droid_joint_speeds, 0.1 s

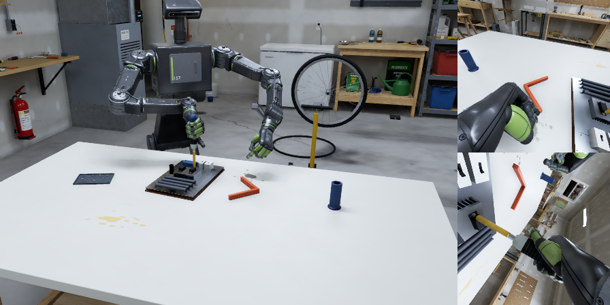R joints 63 30 -85 104 -10 -86 8, 593 -161 956, 61 -75 -26, 76 64 -7, 0, tips 65 97 77, 21 31 75, 5 28 63, -11 28 59, -27 38 70. L joints 75 30 -96 58 119 -31 14, 638 96 858, -17 -61 -77, -98 15 10, 0, tips 21 -44 80, 17 -47 124, 6 -44 74, -10 -40 66, -22 -38 60. Torso joints 422. Base. Camera 2036 -600 1476, -86 37 -36, 39 92 0

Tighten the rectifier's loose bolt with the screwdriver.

[0.05, 0.01, 0.06, 0.05, 0.07, -0.04, -0.08, 0.99, 0.000, 0.000, 0.000, 0.000, 0.000, 0.000, 0.000, 0.000, 0.000, 0.000, 0.000, 0.000, 0.000, 0.000, 0.000, 0.00, 0.00, 0.00, 0.00, 0.00, 0.00, 0.00, 1.00, 0.000, 0.000, 0.000, 0.000, 0.000, 0.000, 0.000, 0.000, 0.000, 0.000, 0.000, 0.000, 0.000, 0.000, 0.000, 0.000, 0.000, 0.000, 0.00]
